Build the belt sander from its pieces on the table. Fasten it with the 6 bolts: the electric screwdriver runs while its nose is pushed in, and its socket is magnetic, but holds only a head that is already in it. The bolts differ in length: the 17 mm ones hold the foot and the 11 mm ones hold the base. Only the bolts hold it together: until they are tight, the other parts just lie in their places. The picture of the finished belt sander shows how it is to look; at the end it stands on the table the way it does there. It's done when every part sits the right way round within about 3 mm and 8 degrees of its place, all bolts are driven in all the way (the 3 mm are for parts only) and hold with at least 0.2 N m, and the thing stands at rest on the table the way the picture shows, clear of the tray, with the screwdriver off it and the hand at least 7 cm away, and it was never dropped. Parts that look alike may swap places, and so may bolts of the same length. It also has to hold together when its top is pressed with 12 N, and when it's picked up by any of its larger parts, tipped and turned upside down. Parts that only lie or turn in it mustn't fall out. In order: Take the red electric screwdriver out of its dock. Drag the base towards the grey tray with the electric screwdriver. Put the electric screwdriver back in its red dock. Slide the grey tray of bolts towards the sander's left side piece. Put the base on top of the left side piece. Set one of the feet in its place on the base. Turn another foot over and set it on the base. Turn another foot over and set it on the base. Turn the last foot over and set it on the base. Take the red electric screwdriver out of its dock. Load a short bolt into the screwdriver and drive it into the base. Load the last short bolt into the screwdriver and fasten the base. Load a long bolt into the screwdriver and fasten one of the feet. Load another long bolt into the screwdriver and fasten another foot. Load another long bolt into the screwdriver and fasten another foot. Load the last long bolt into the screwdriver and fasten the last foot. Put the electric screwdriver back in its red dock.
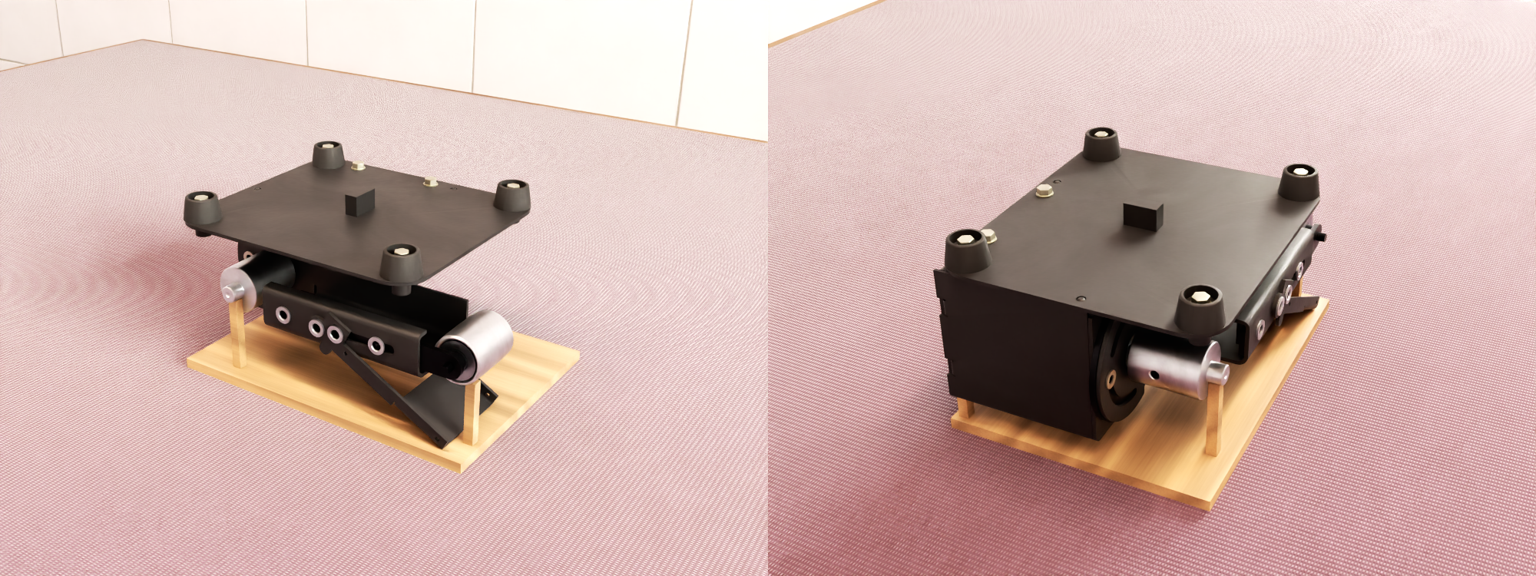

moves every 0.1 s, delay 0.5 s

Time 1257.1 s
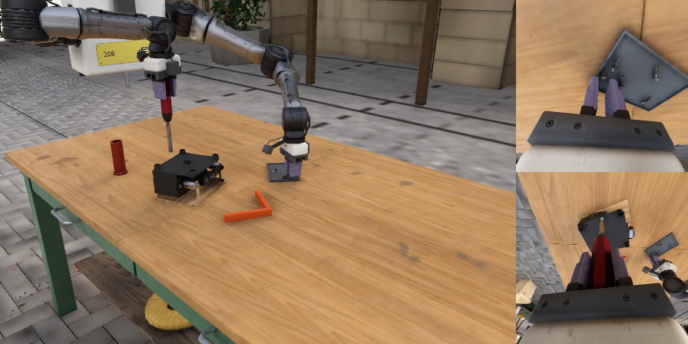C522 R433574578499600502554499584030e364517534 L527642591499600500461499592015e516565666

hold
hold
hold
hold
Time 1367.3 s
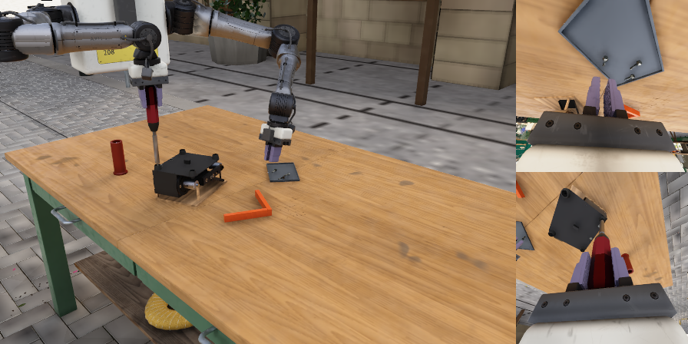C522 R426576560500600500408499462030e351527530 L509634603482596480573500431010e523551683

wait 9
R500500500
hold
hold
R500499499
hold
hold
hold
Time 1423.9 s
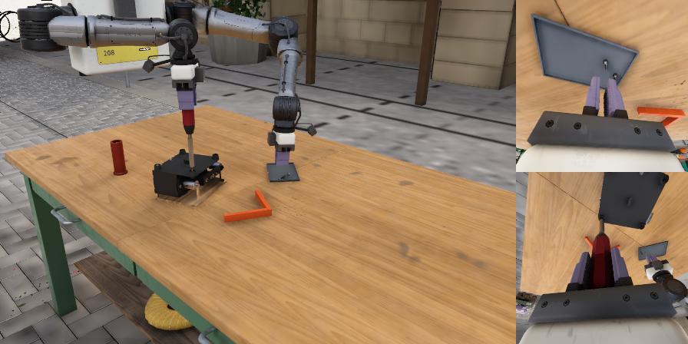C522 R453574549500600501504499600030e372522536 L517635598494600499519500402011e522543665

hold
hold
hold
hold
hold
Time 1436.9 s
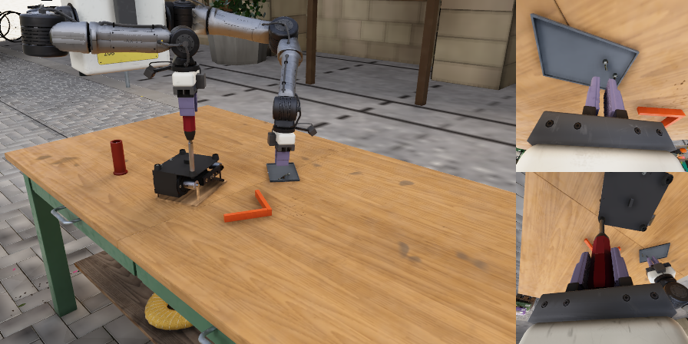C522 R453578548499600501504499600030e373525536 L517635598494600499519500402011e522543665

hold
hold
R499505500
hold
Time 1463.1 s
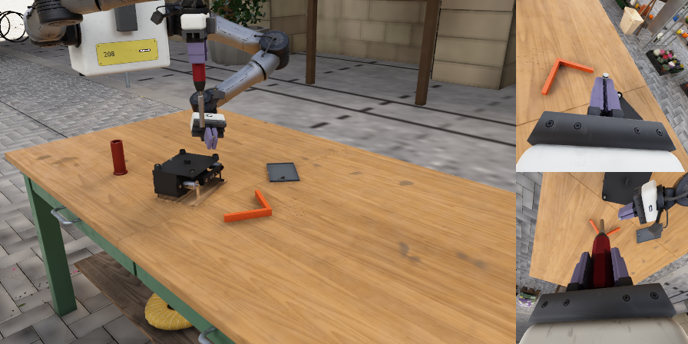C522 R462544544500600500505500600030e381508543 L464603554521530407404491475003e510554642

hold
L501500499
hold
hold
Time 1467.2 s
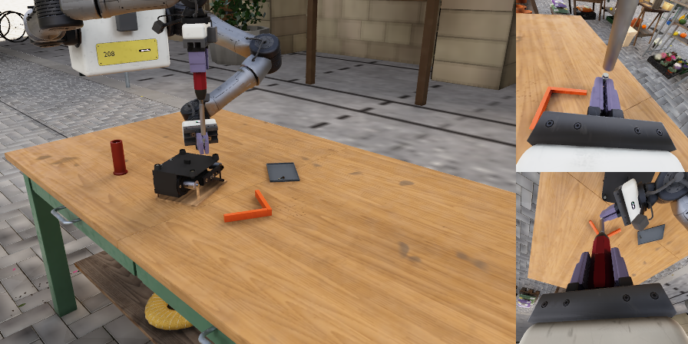C522 R463550543500600500505500600030e381511542 L463601544522523405403500478003e506554636

R500501500
hold
hold
hold
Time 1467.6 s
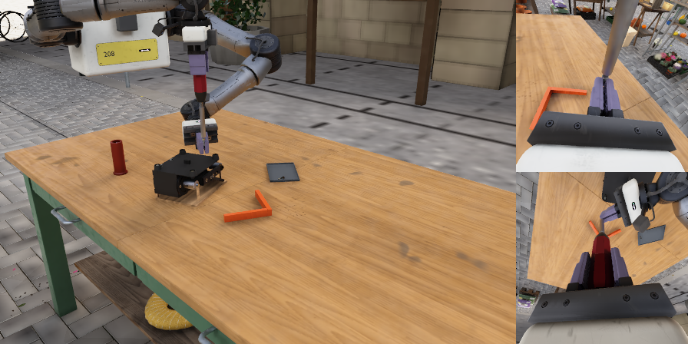C522 R463551543501600500505500600030e381512542 L463601544522523405403500478003e506553636

hold
hold
hold
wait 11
R501500500
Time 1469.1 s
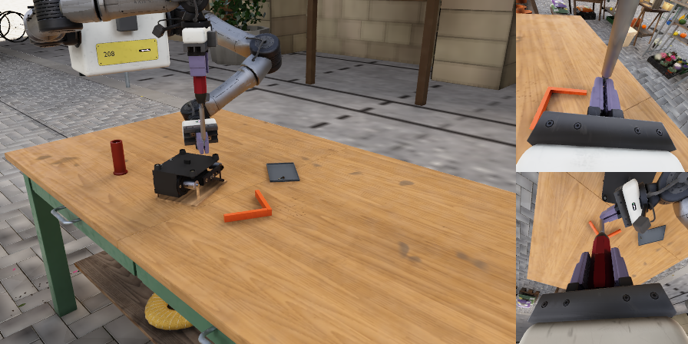C522 R463552543501600500505500600030e381512542 L463601544522523405403500478003e506553636

hold
R500501500
hold
hold
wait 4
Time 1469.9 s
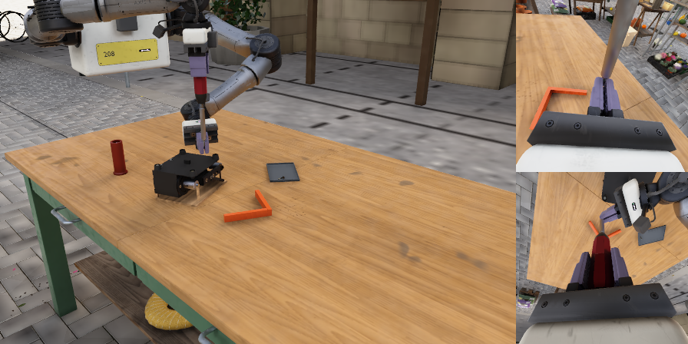C522 R463552544501600500505500600030e381513542 L463601544522523405403500478003e506553636

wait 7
R501500500500499500500
R500500500500494500500e500497501
R500500500500487500500
R500499499500479500500
R500498499500471500500
R500499500500467500500
R500499500500466500500e500501499
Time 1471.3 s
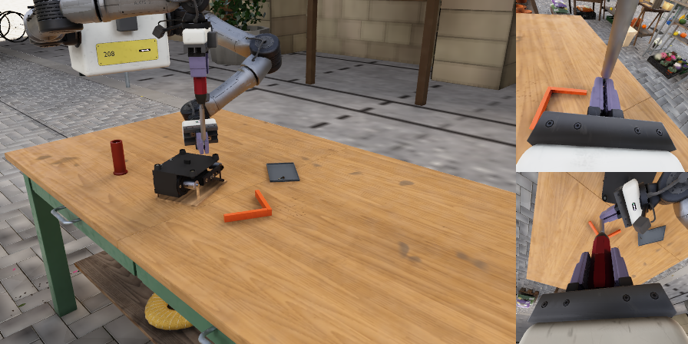C522 R463552544500600500502500600030e381512542 L463601544522523405403500478003e506554636

R500499500500466500500
R500498500500465500500
R500499500500465500500 L500501500500500500500
R500498500500466500500e500500501 L500500500
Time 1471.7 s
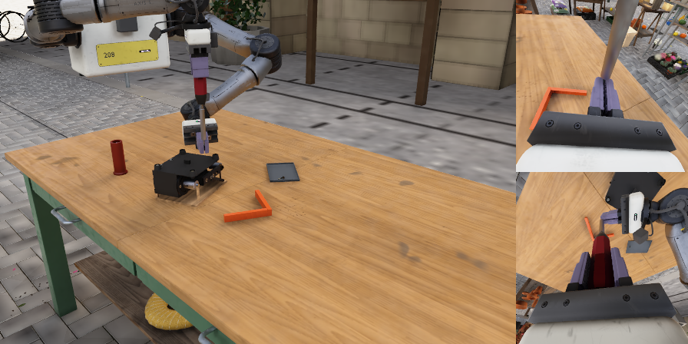C522 R463553543501600501465500594030e381514542 L463601543522523405403500478002e506554636

R500498500500466500500
R500498500500466500500
R500498500500466500500
R500499500500466500500
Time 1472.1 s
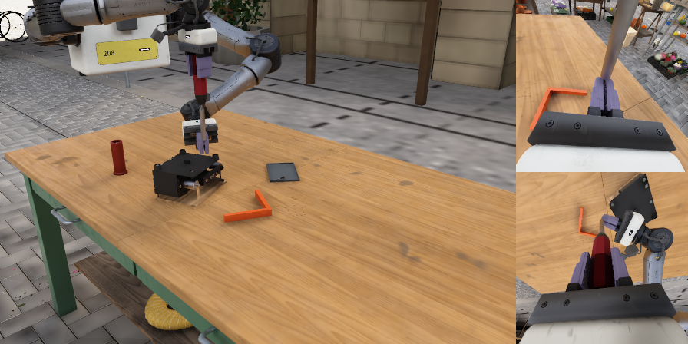C522 R462553543500600501429500571030e381514542 L463601543522523405403500477002e506553636

R500499500500470500500e500499500
R500499500500475500500
R500499499500485500500
R500499500500494500500
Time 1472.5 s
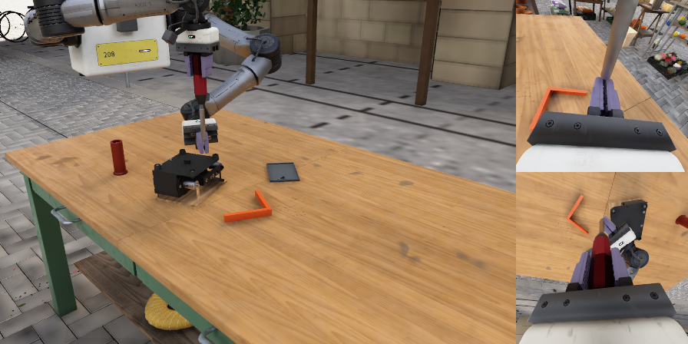C522 R462552543500600501403500524030e382515542 L463601543522522405403500477002e506554636

hold
R500498500
hold
hold
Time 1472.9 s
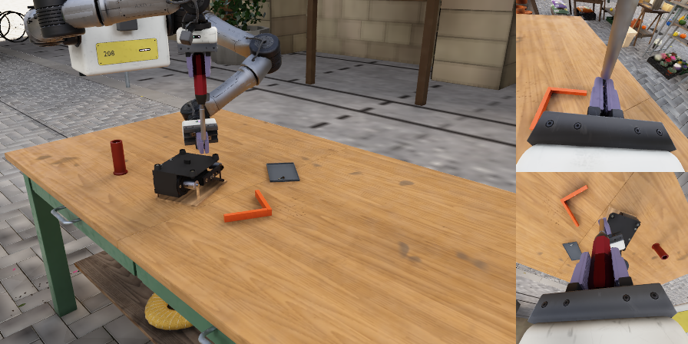C522 R462553543500600501401500489030e382516542 L463601543522523405403500477003e506553636

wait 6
L500501500500500500514
L500501500500500500506
hold
hold
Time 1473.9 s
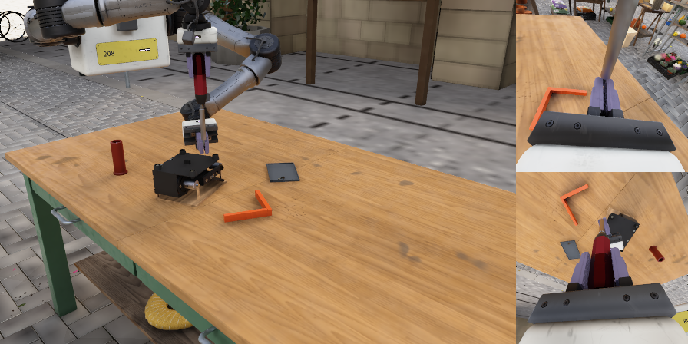C522 R462553543500600501401500488030e382516542 L463601543522522405403500477003e506553636

hold
hold
hold
hold
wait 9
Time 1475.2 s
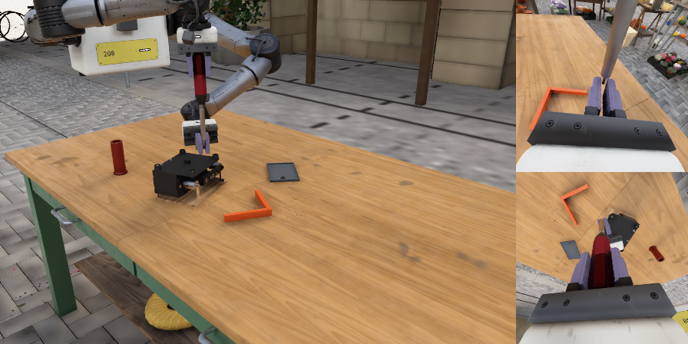C522 R462552543500600501401500488030e382516542 L463601544522522405403500477007e506554636

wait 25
R500498500
R500496500
R500492500
R500489500
R500487500
R501486500
R501487500
R500490500 L500500501
R500493499 L499501505
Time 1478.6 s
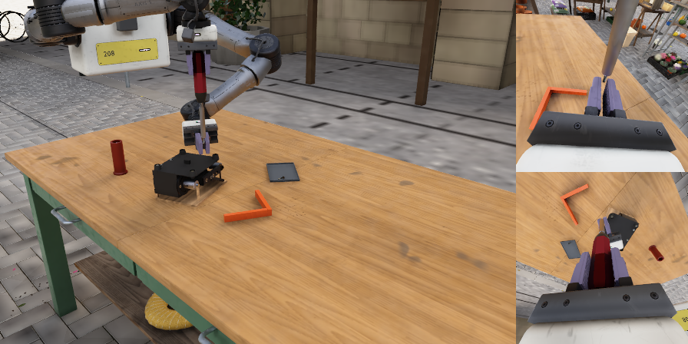C522 R462550543500600501401500488030e382514542 L463601544522522405403500477007e506554636

L497502511
R499496503500499500500 L496502518501500501500
R496491509500497500500 L496501525503500502500
R491489519500495500500e491492498 L501499533507498505500
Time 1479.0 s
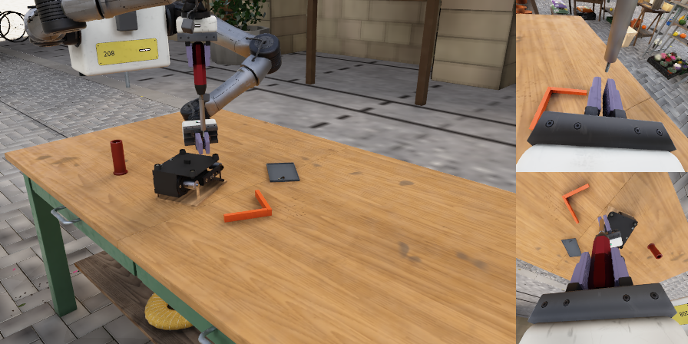C522 R462545543500600501401500488030e382512543 L463601544522522405403500477007e506554636

R485492532500492500500 L509494540515497511500e522479524
R480500542500489500500 L519492545523495516500
R479507547500486500500e487502493 L527495545529493519500
R478514547501485500500 L531505543532490521500
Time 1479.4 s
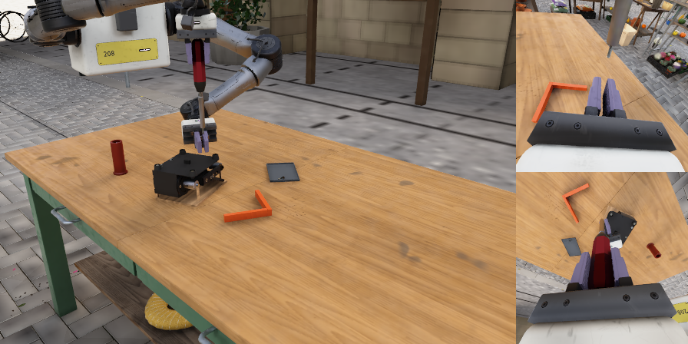C522 R462543544500600501401500486030e382511542 L461602551522524406403499477007e508554640

R476519547501484501500 L532516541534488521500
R476522545500484501500e495510496 L531526539535486520500
R477525544500485500500 L529532536536485518500
R479529541500486500500 L528535534535484516500
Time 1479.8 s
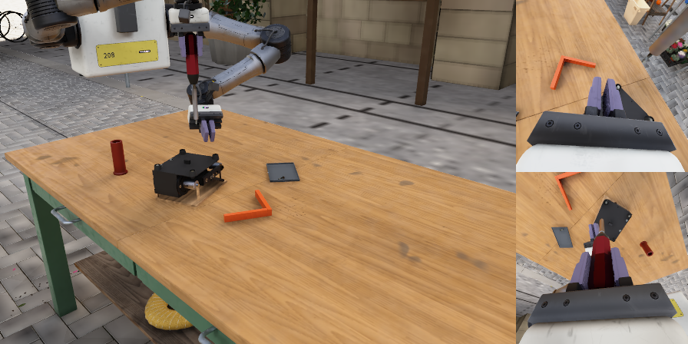C522 R454543560500600500404500472030e376510540 L468600568520554418406488469007e518543652

R482534537501488501500 L527537533533484513500
R487534529501491501500 L525535531528487510500
R493528517501494500500e505514500 L519527525520491506500e499505498
R497520507500497500500 L513516517512495503500
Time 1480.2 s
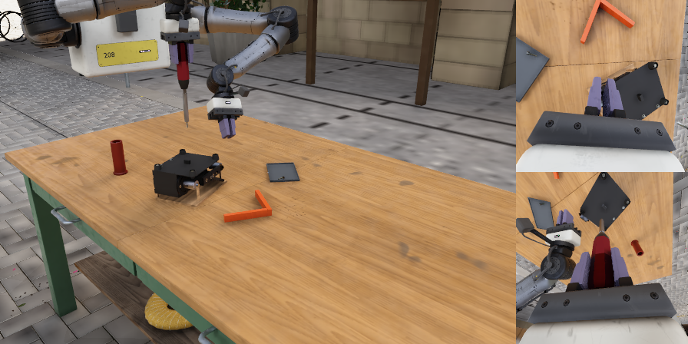C522 R445552578500600500413500452030e374514538 L480609585511589457418483445007e522532660

R499511502 L506507507
R500507501 L502503502501499500500
R501502501
R501502500
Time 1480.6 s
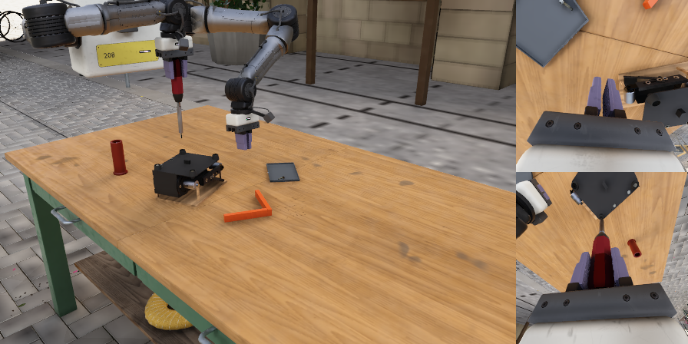C522 R439565590499600501420500440030e376522538 L490623597501600495432497427007e522533660

R501501499
R500501499
R500500500
hold
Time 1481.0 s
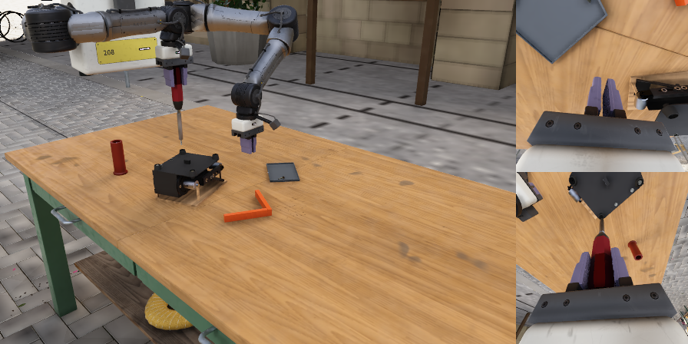C522 R439569591499600501420500439030e377523538 L491625600500600499433500425007e522534660

hold
hold
hold
hold
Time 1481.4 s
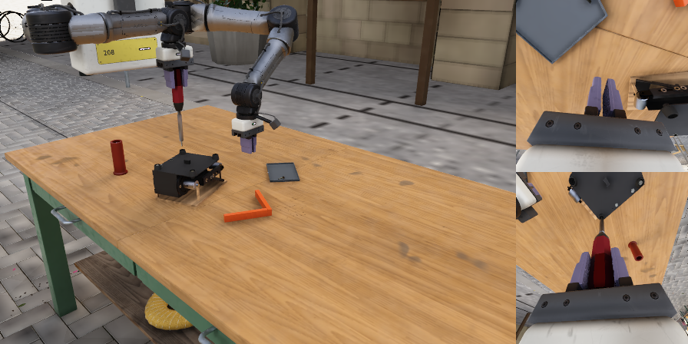C522 R439570590499600501420500440030e377524538 L491625599500600499433500425007e522534660

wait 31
R500502500
R500504500
R500505501
R501505501
hold
R500502499
R500501499
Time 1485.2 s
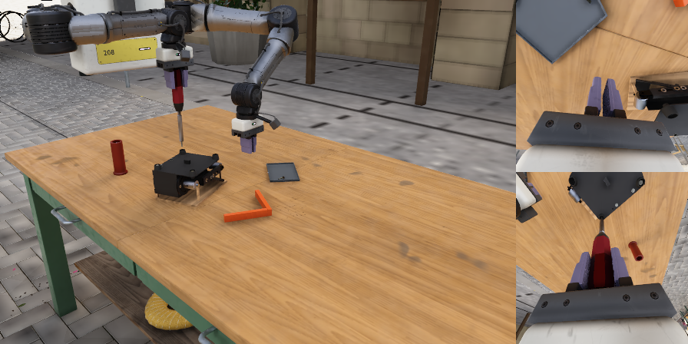C522 R439571591499600501420500440030e377525538 L491625599500600499433500425007e522534660

R500501500
R500500500
R500500500
R500500500
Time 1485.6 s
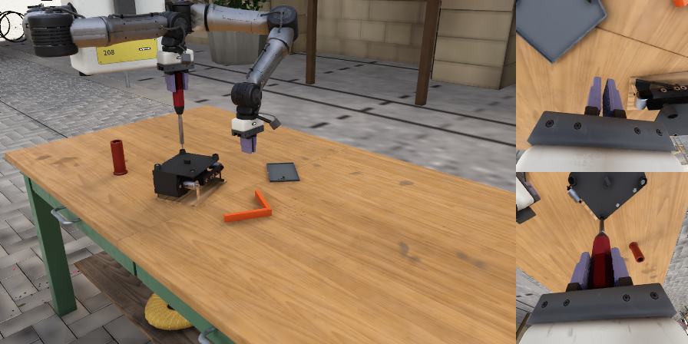C522 R439572591499600501420500440030e377526538 L491625599500600499433500425007e522534660

R500500500
R500500500
hold
hold
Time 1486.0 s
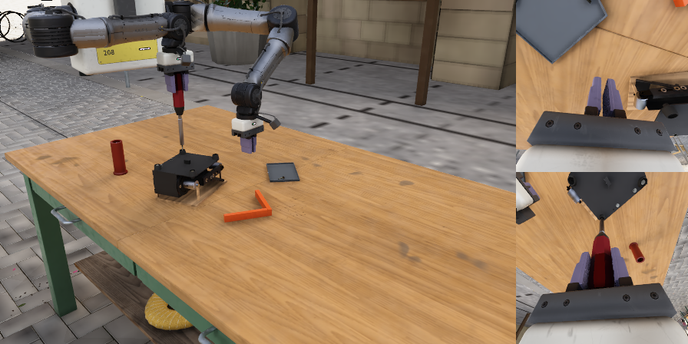C522 R439573591499600501420500440030e377526538 L491625599500600499433500425007e522534660

hold
hold
hold
hold
hold
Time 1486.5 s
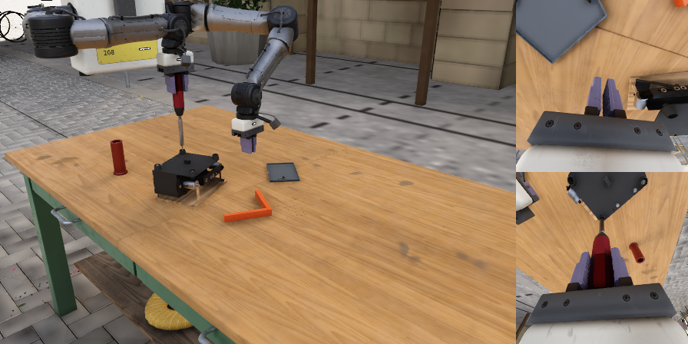C522 R439573591499600501420500440030e377526538 L491625599500600499433500425007e522534660

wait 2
R500500499
hold
R500501500
R500501500
R500502500
R500502500
R500502500
R501502500
R501502500
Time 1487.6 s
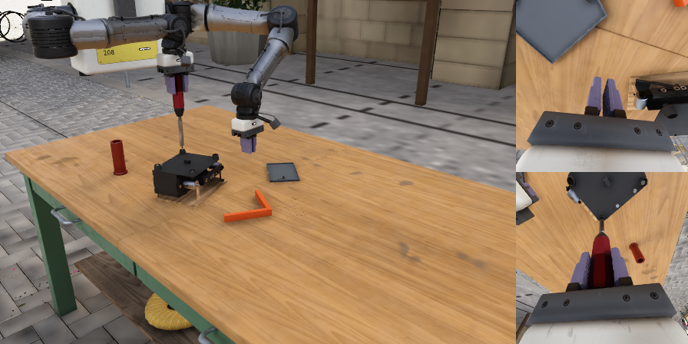C522 R439574591499600501420500440030e377527538 L491625599500600499433500425007e522534660

R501501501
R500501501
hold
R500500500
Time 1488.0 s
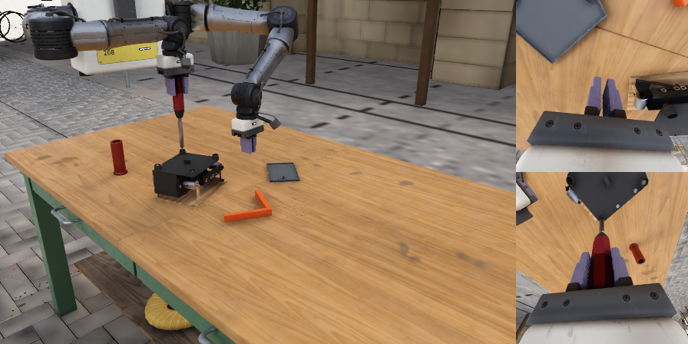C522 R439575591499600501420500440030e377527538 L491625599500600499433500425007e522534660

hold
hold
hold
hold
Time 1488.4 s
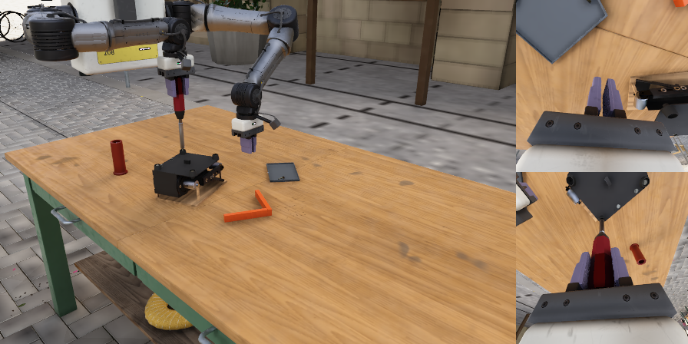C522 R439576591499600501420500440030e378528538 L491625599500600499433500425007e522534660

hold
hold
hold
hold
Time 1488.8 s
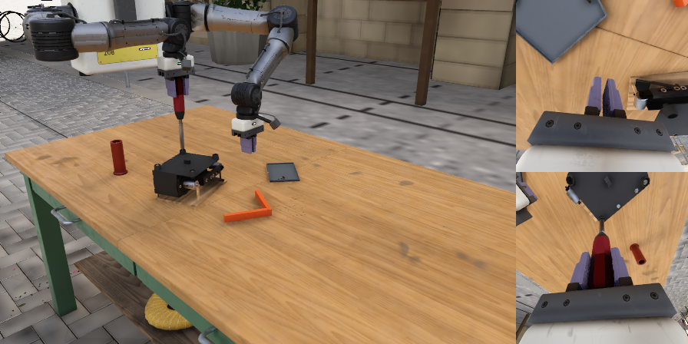C522 R439576591499600501420500440030e378528538 L491625599500600499433500425007e522534660

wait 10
R500500500
hold
R500500500
hold
hold
hold
hold
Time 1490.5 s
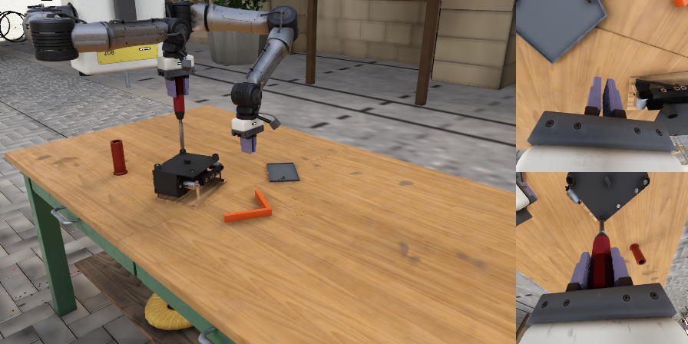C522 R439577591499600501420500440030e378528538 L491625599500600499433500425007e522534660

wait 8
R500500500
hold
R500501500
R500502500
R500503500
R500505500
R500505500
R500506500
hold
R500505500
R499505500
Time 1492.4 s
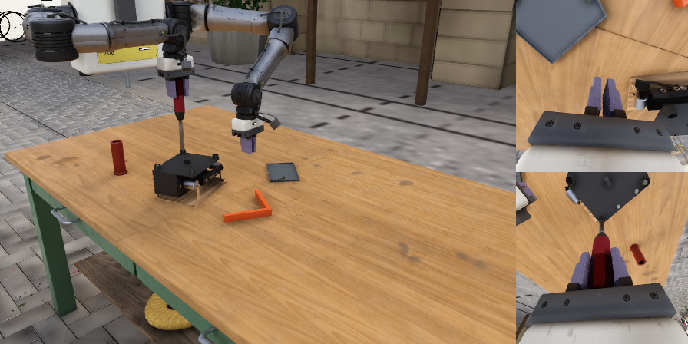C522 R439577591499600501420500440030e378528538 L491625599500600499433500425007e522533660

hold
R499505501
R500505501
hold
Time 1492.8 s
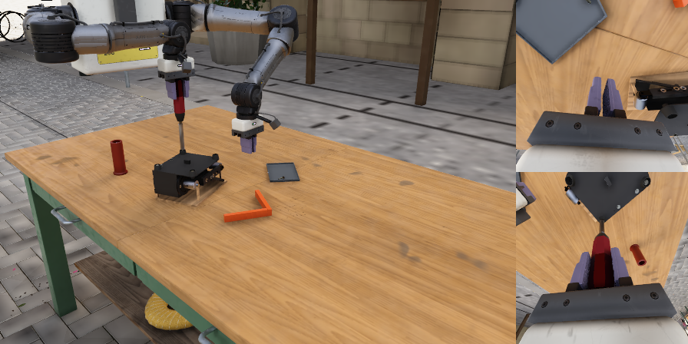C522 R439578591499600501420500440030e378529538 L491625599500600499433500425007e522534660

R500505500
R499506500
hold
R500506500
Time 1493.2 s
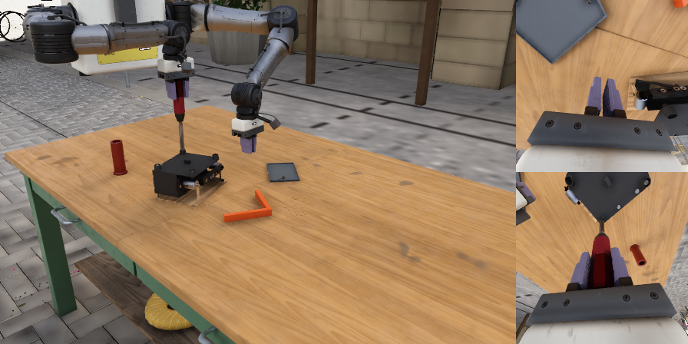C522 R439578591499600501420500440030e378529538 L491625599500600499433500425007e522534660

hold
hold
hold
hold
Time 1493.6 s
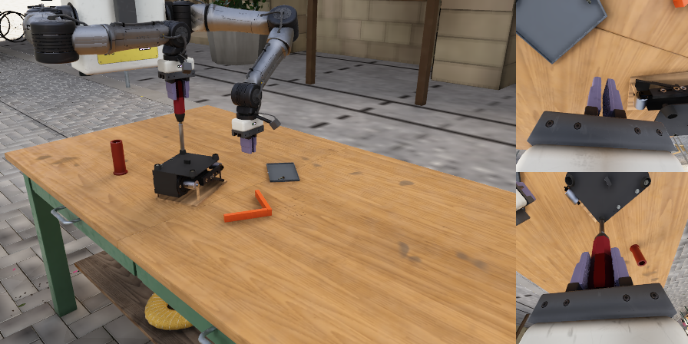C522 R439578591499600501420500439030e377529538 L491625599500600499433500425007e522534660

R500506500
hold
hold
R499506501
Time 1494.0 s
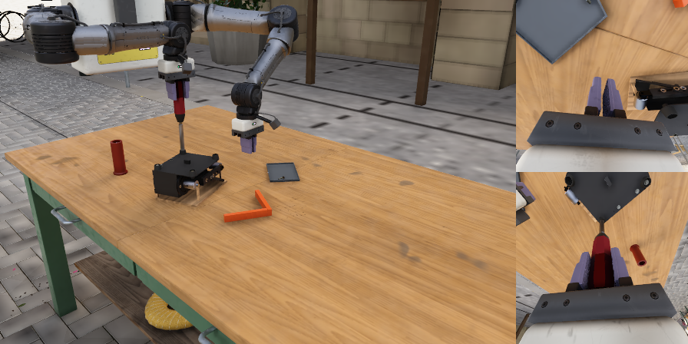C522 R439578591499600501420499439030e378529538 L491625599500600499433500425007e522534660

hold
hold
R500506500
hold
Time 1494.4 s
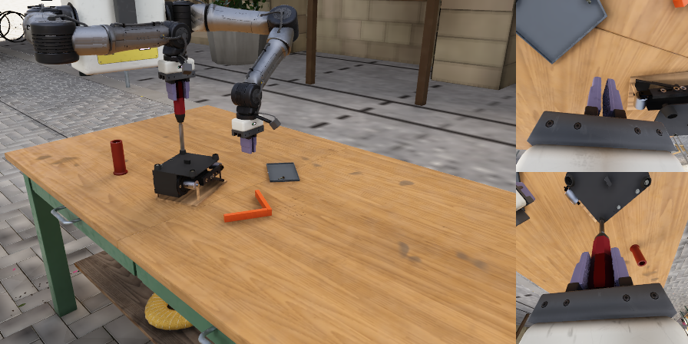C522 R439579591499600501420499439030e378530538 L491625599500600499433500425007e522534660

hold
hold
hold
R499506500
